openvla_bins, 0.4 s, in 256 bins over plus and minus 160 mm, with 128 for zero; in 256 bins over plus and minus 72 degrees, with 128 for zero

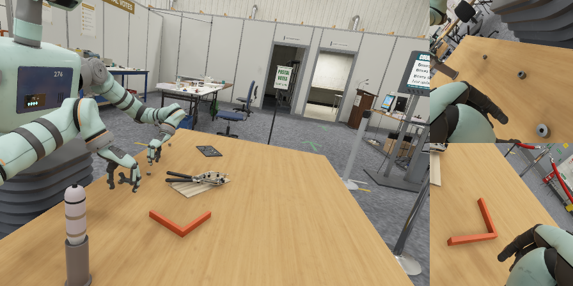R -234 112 624, -14 94 31, 99 15 1, 29, tips 13 11 105, 12 68 106, 5 36 62. L -235 70 946, -14 94 30, 37 -23 90, 13, tips 13 -21 105, 13 -58 106, 5 -37 62. Base. Camera 449, 14 -94 -30

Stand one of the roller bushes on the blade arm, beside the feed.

128 128 128 128 128 128 91 128 128 128 128 128 128 128 128 128 128 128 128 128 128 128 250 128 152 127 133 106 127 127 91 161 128 128 128
